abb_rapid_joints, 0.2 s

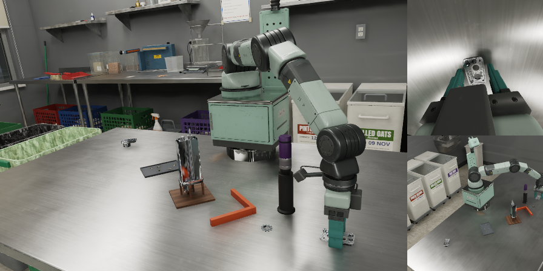R joints -38 78 12 55 -16 49 -43, 460 403 12, 0 0 -100, 100 6 0, 57. Camera 1164 505 480, -81 -50 -29, -50 86 -9
MoveAbsJ [-38.0,77.9,12.0,54.5,-15.6,48.9,-42.5], vmax, fine, tool0;
g_MoveTo 56.6;

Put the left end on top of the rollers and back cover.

g_MoveTo 16.3;
